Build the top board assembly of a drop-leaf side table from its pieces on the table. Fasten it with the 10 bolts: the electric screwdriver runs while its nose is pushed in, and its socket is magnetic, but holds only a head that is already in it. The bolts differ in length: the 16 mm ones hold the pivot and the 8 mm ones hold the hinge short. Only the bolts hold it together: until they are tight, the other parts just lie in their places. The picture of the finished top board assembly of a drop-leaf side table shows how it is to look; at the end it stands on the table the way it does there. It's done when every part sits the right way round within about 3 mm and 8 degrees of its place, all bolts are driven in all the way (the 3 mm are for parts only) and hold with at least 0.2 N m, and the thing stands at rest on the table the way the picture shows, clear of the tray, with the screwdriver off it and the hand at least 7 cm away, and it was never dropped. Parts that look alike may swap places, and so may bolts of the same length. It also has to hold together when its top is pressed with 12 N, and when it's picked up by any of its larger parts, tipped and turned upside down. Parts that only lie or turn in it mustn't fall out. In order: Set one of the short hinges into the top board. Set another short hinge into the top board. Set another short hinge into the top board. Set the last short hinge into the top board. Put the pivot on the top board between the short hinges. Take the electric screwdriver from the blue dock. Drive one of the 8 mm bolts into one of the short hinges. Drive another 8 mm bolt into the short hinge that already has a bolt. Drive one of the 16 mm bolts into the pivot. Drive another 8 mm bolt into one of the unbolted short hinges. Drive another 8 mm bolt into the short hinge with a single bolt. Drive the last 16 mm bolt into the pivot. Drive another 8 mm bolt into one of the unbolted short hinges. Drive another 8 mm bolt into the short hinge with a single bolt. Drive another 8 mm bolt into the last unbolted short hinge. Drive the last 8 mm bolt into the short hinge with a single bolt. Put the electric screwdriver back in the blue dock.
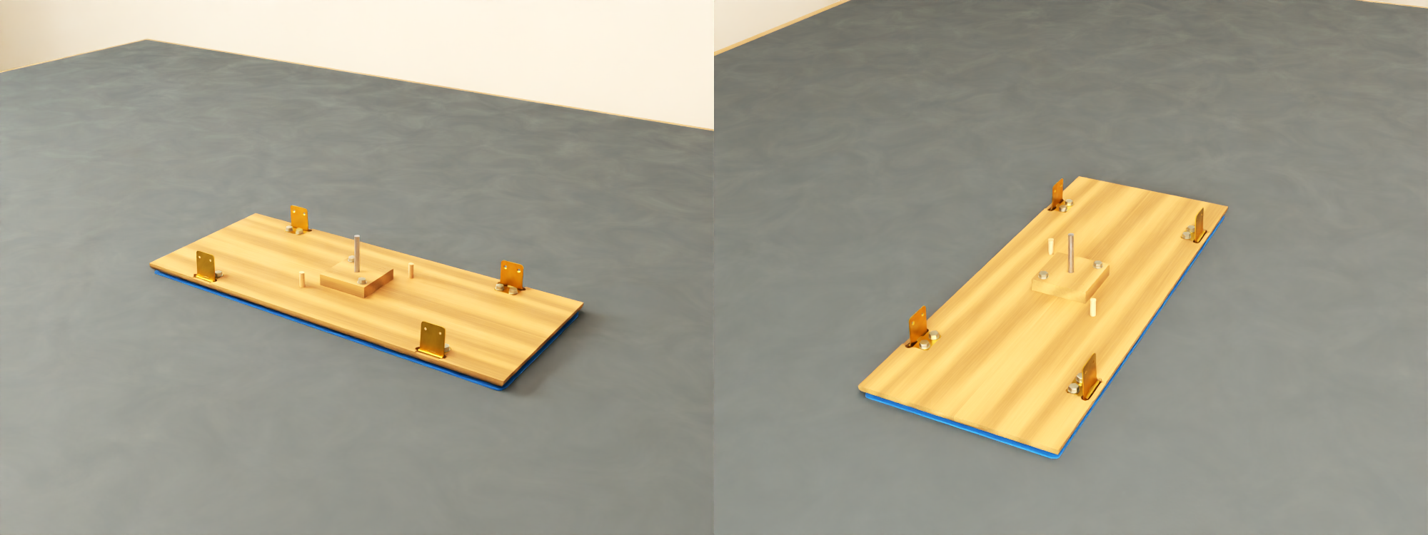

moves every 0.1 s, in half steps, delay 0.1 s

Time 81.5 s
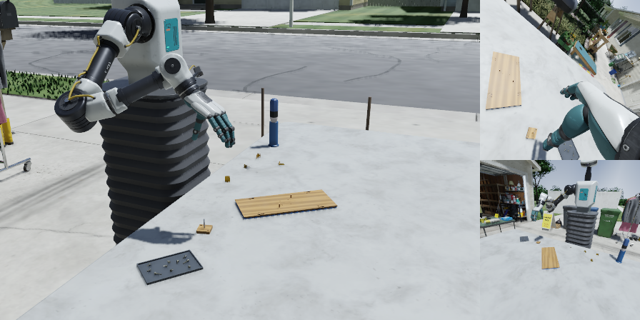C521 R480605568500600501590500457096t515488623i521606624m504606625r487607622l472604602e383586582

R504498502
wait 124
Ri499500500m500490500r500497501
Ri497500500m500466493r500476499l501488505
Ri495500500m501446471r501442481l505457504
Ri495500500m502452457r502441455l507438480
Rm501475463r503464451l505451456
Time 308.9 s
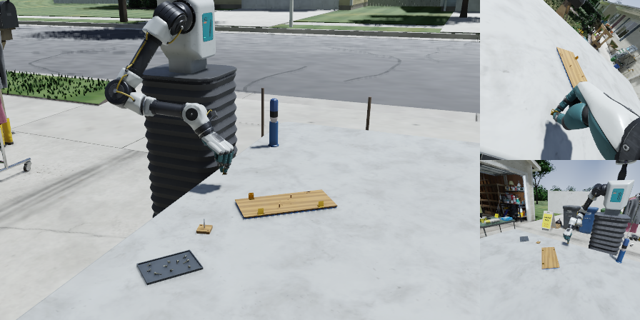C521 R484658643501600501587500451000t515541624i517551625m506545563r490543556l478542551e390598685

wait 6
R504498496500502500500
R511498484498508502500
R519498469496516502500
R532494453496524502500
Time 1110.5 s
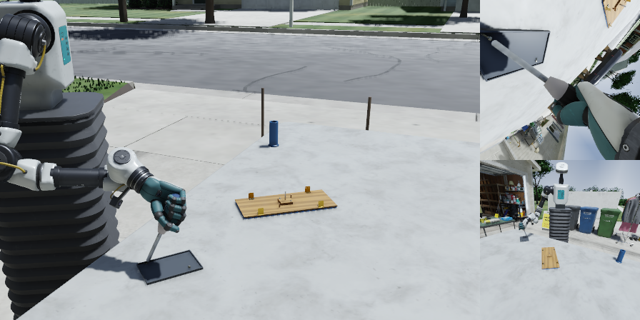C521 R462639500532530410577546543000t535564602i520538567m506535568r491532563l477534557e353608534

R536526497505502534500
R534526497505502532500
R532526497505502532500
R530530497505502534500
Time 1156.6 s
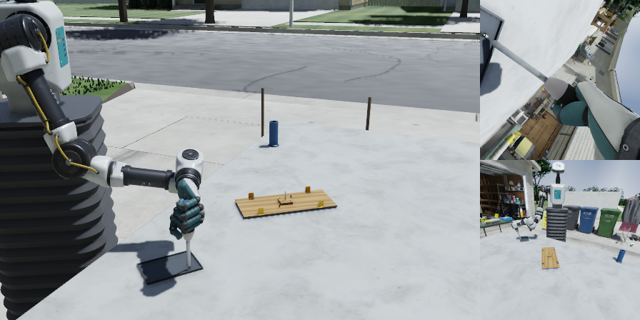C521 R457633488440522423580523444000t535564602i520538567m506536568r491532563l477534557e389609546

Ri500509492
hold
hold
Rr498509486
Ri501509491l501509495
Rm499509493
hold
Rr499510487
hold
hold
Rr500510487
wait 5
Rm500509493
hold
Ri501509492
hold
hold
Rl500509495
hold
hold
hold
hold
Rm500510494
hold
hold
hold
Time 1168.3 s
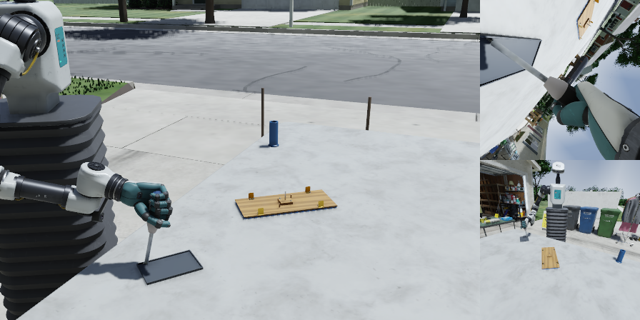C521 R454635502559522422575521563000t535564602i520538567m506536568r491532563l477534557e333599514

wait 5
Rm499510494
hold
hold
hold
Rl501509495
hold
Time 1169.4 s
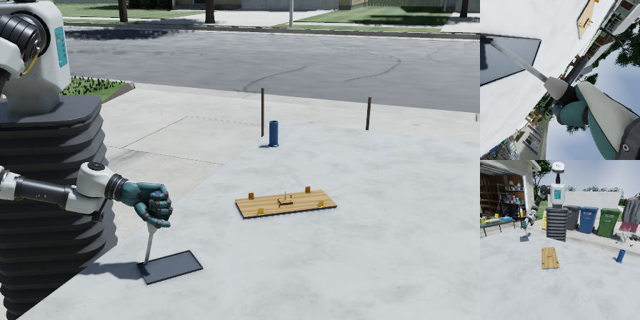C521 R454636502559522422575521563000t535564602i520538567m505536568r491532563l477534557e333599514

hold
hold
Rm500509493
hold
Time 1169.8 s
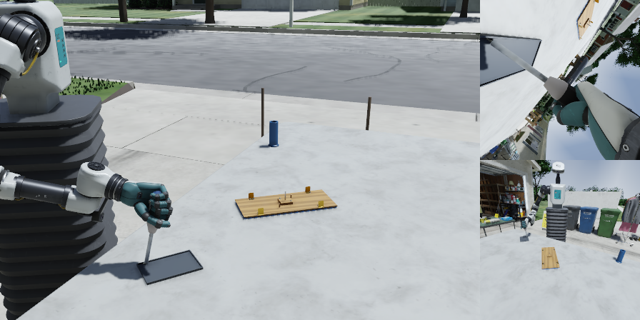C521 R454636502559522422575521563000t535564602i520538567m505536568r491532563l477534557e333599514

hold
R502494502
R502484502
R506474500498502500500r499510487
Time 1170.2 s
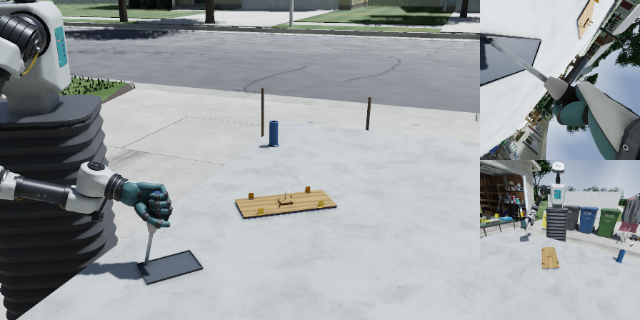C521 R454635502559522422575521563000t535564602i520538567m505536568r491532563l477534557e333598514

R512478498498508504500
R516490499496512510500l500509495
R518500503497514516500
R520506507497514518500
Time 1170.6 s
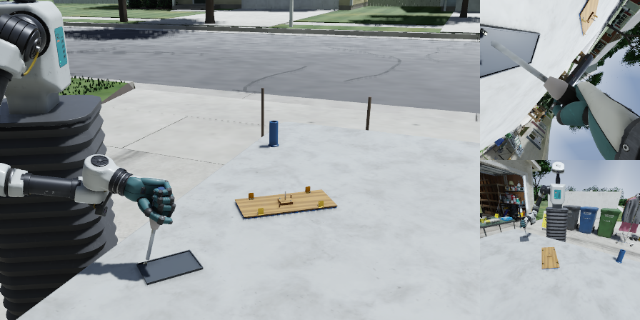C521 R456633501552523418578527557000t535564602i520538567m505536568r491532563l477534556e336604521

R526508505497518522500
R532510501497522526500
R536510501495524528500
R536512501495526528500
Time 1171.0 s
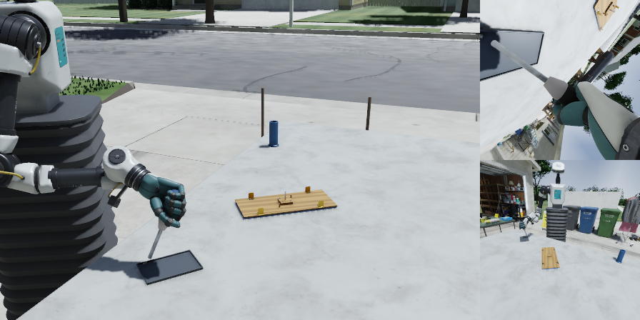C521 R462636501535528411579542544000t535564602i520538567m505536568r491532563l477534556e349612535

R536512499497524528500
R534516497501518530500m500509494
R530524499509506532500
R526532499515494531500
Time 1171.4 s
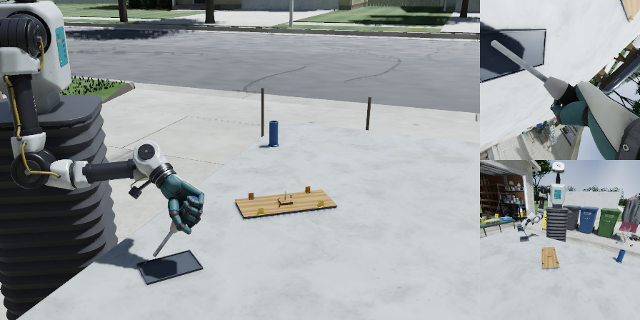C521 R468641501518533407573559535000t535564602i520538567m505536568r491533563l477534556e367614542

R524536497519488531500
R520536495519488531500
R520536495519488531500
R522538497519488531500
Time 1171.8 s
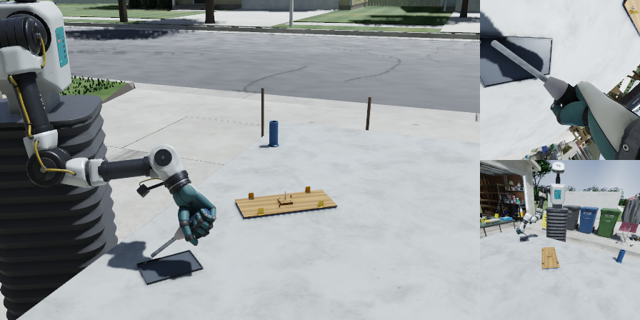C521 R473650500516548414555568548000t535564602i520538567m505536568r491533563l477534556e377612540

R524536497519488531500
R524532497519490529500
R520526497517490527500
R514524499515492521500
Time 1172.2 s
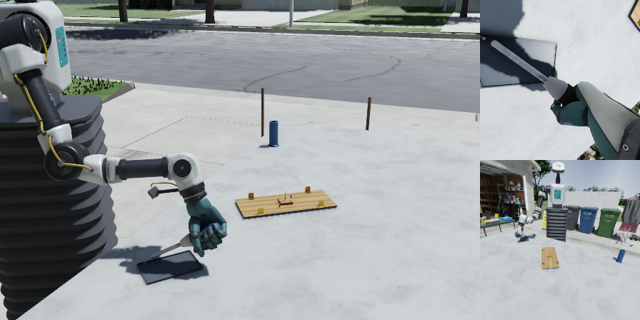C521 R478659499512561421536571560000t535564602i520538567m505536568r491533563l477534556e390607538

R506524500510496512500
R502522502
R498512502
R498500502502500500500
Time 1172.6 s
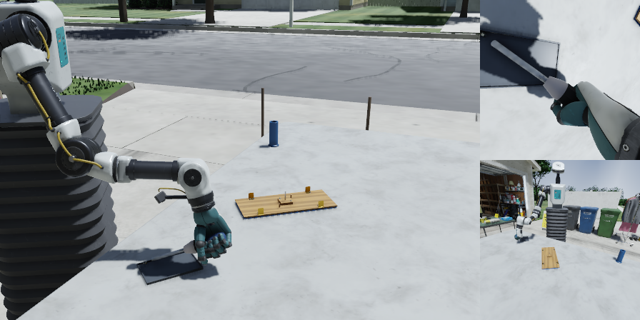C521 R479664499510564424531571563000t535564602i520538567m505536568r491533563l477534556e395605539

hold
hold
hold
hold
hold
Rm500509493
hold
Rl501509496
hold
hold
hold
hold
hold
hold
hold
hold
Ri500509491
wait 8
Rm500509494
Ri501509492
hold
hold
hold
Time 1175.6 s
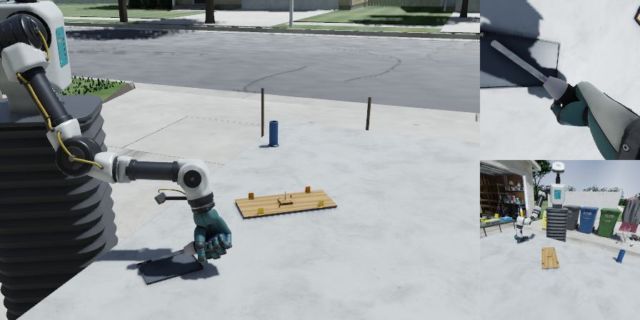C521 R479664499510564424531571564000t535564602i520538567m506536568r491533563l477534556e395605538

hold
hold
Ri501509491l500509495
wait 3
R498496506502498502500
R493498516502490502500
R491502526502486500500
R489504520502490500500
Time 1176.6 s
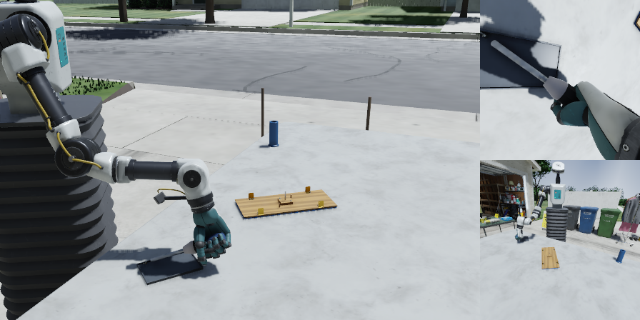C521 R478665501514565425527570566000t535564602i520538567m506536568r491533563l477534556e393606539

R490504508m499509494
R492502502
R494502502
R494498502
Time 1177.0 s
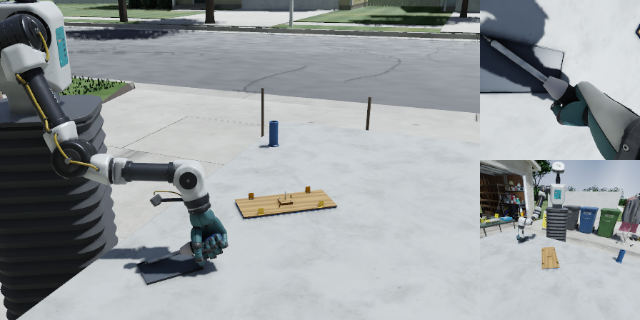C521 R477666502515565425526570566000t535564602i520538567m505536568r491533563l477534556e391607539

R490496508500496500500
R491496526500484500500
R495496540502472500500
R495496538502472500500
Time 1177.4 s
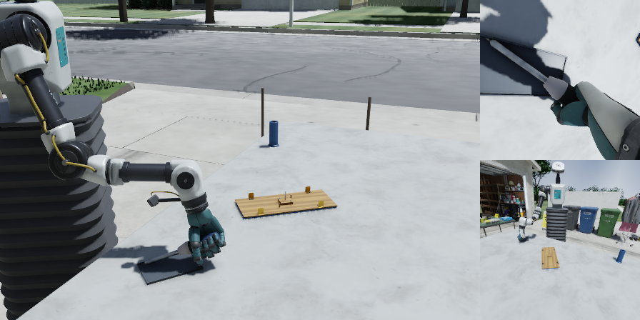C521 R476666506523565428518570569000t535564602i520538567m505536568r491533563l477534556e388608541

R491496526500480500500
R490496512m500509493
R490496502
hold
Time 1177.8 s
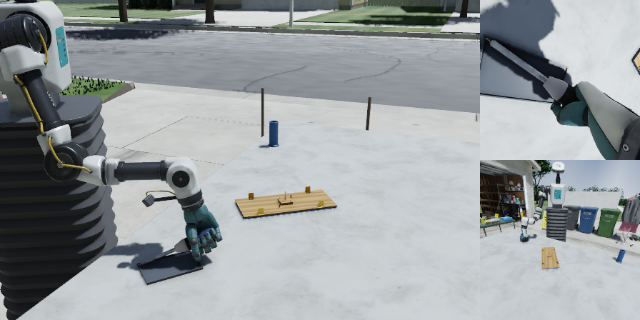C521 R475666509529565430512570570000t535564602i520538567m505536568r491533563l477534556e385610541

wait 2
Rl501509496
R498494502i501509492
R500492504
R504490504
R510486504m500509494
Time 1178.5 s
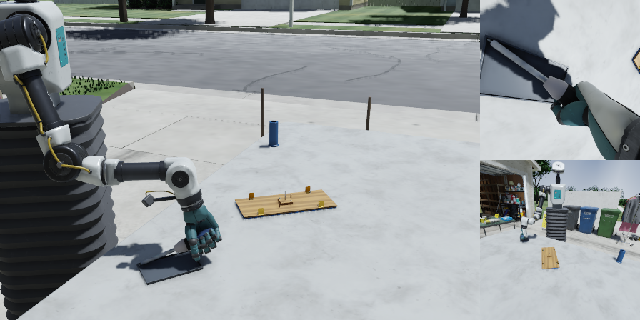C521 R475666509529565430512570570000t535564602i520538567m505536568r491533563l477534556e385610541

R514484502
R518482503
R518484501
R516488501
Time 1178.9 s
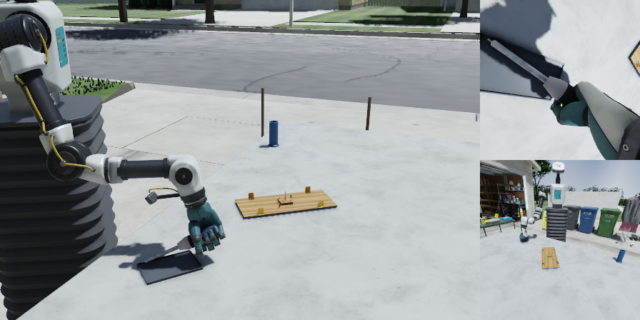C521 R478664509529565430513570570000t535564602i520538567m505536568r491533563l477534556e389608542

R508492502
hold
hold
hold
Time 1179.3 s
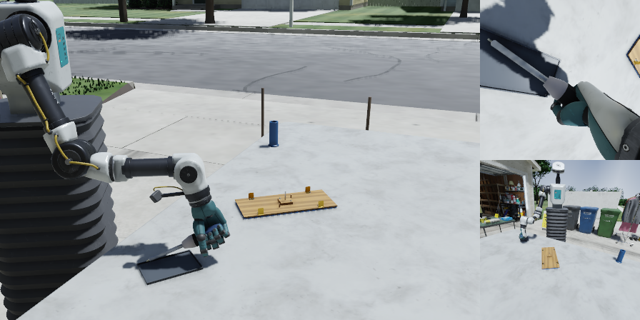C521 R480663509529565430513570570000t535564602i520538567m505536568r491533563l477534556e390608542

R498494502
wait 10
Rm501509493
hold
hold
hold
Rm500509494
hold
Rm499509494
hold
Rl500509495
hold
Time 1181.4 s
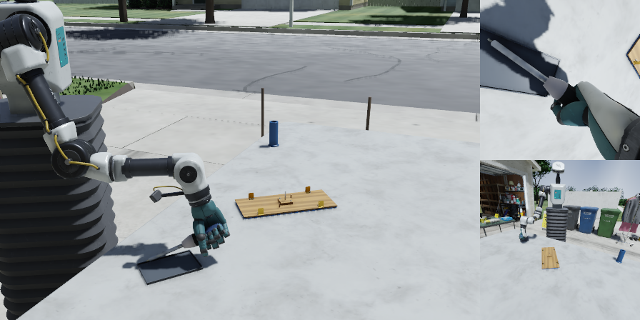C521 R480663509529565430513570570000t535564602i520538567m505536568r491533563l477534556e390608542

hold
hold
hold
hold
Rm500509493
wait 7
Rl501509495
hold
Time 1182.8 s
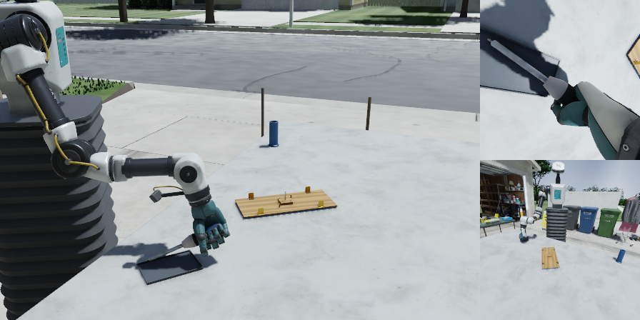C521 R480663509529565430513570570000t535564602i520538567m506536568r491533563l477534556e390608542

Ri500509491
Rl501509496
hold
Ri501509491
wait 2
B502502500
B507509500
B515519500
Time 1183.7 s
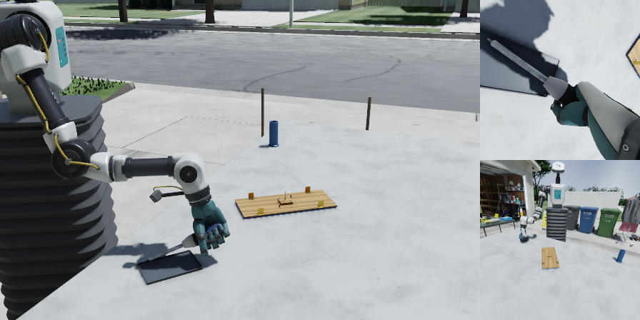C521 R481663510529565430513570570000t535564602i520538567m506536568r491533563l477534556e391608544

B524528501
B531537501
B536543501
Rm500509494 B540548501
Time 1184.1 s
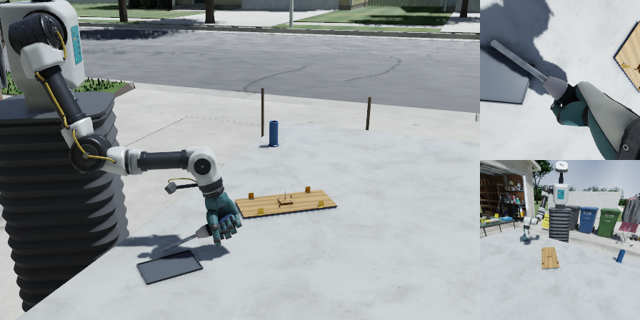C521 R492663527529565430512570570000t535564602i520538567m506536568r491533563l477534556e402608560

B542550501
B542550500
B540549500
Rl500509496 B537545501
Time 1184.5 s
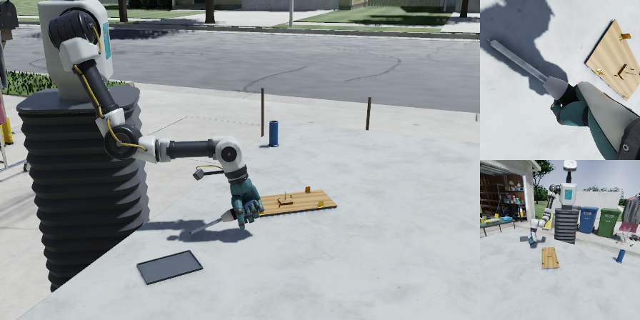C521 R508663549529565430512570570000t535564602i520538567m506536568r491533563l477534556e418608582

B532538501
B526531501
B518521500
Rm499509494 B510512500
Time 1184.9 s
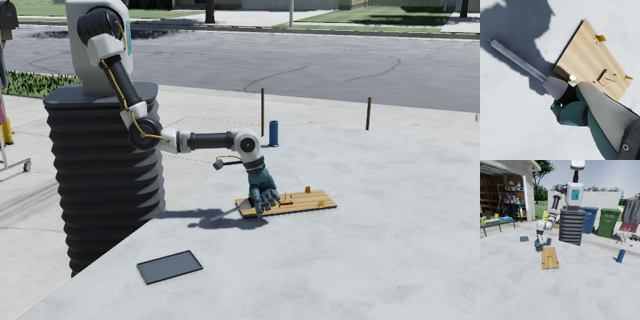C521 R519663565529565430512571570000t535564602i520538567m506536568r491533563l477534557e428608596

hold
hold
hold
hold
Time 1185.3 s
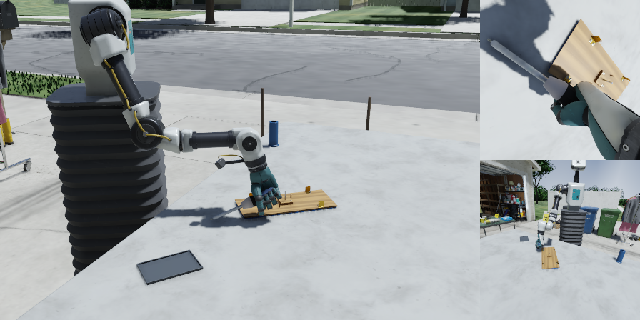C521 R519663564529565430512570570000t535564602i520538567m505536568r491533563l477534557e428608597

hold
hold
Rl501509495
Rm500509494
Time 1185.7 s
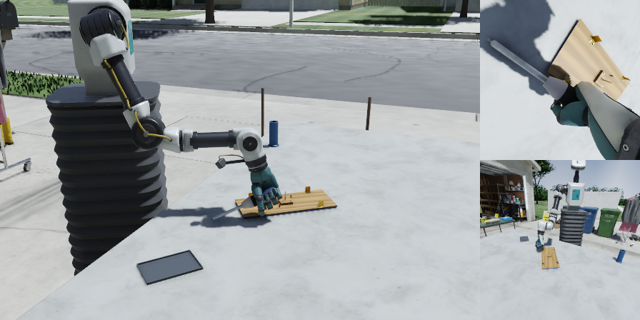C521 R519663565529565430512570570000t535564602i520538567m505536568r491533563l477534556e429608597

hold
Ri501509492
hold
hold
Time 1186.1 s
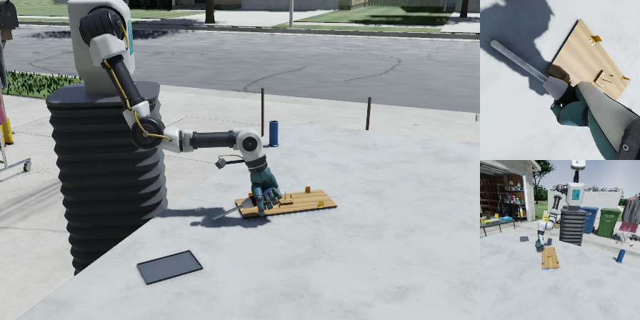C521 R519663565529565430512570570000t535564602i520538567m505536568r491533563l477534556e429608597

hold
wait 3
R498484502
R498466502m500509493
R502458498498506498500
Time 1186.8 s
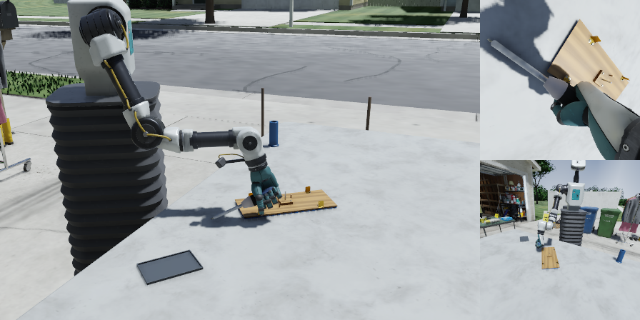C521 R519661565530565430512570570000t535564602i520538567m505536568r491533563l477534556e429608597

R506462490492516494500
R511468482486524488500
R513472480485526483500
R515472481485528479500i501509491
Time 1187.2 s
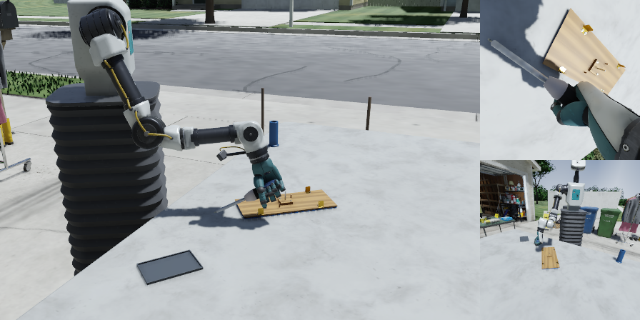C521 R521654561523556421528574561000t535564602i520538567m505536568r491533563l477534556e430608598

R517470483485528477500
R519466485483526475500
R518464489483524475500
R520462495483520473500
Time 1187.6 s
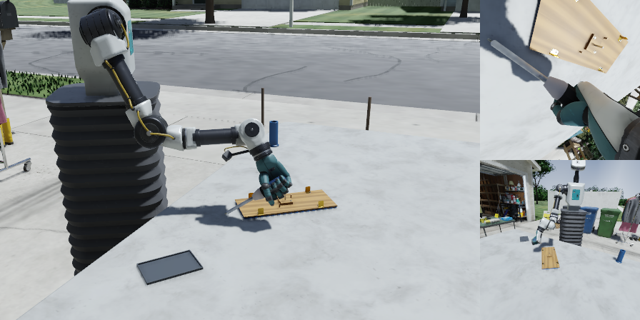C521 R525648557516543411551574545000t535564602i520538567m505536568r491533563l477534556e431608601

R522460499485518471500l500509496
R526458503485516469500
R530456507485514467500
R531456515487510466500
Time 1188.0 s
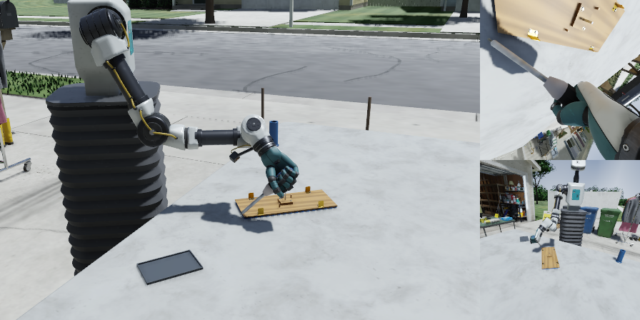C521 R531640556512530405571564529000t535564602i520538567m505536568r491533563l477534556e433607604

R533456521487506464500
R535454531489502464500
R539454541489498462500
R542454550491494462500
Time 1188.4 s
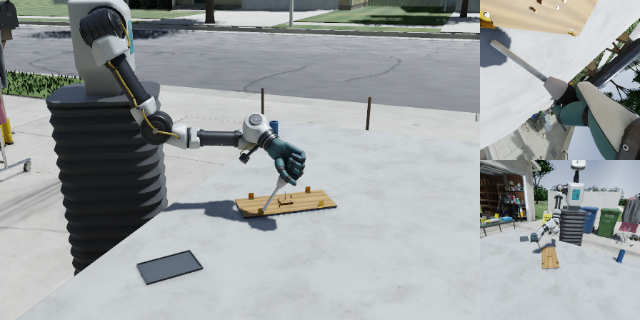C521 R539631562516518403587545522000t535564602i520538567m505536568r491533563l477534556e434607608

R546460558493490464500m500510494
R548464570497484466500
R547470580499480468500
R545476588501476470500
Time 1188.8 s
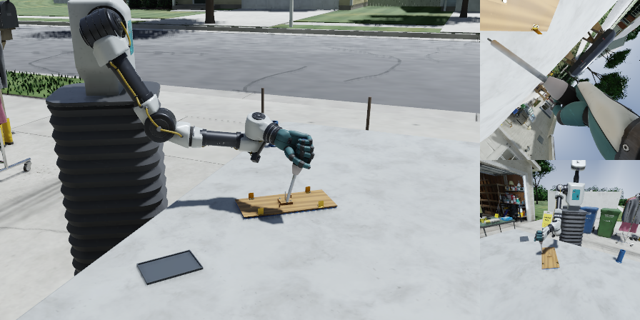C521 R550624576528510405593523530000t535564602i520538567m506536568r491533562l477534556e436606613

R543478594503472474500i501509492
R537486597505470480500
R533494597507470484500
R525508587506474488500
